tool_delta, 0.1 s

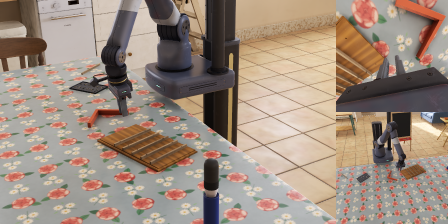R -188 712 1669, 7 99 12, -42 -8 90, 20. Base. Camera 773, -1 40 92, 100 3 0

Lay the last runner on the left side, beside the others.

R496552504498494519504
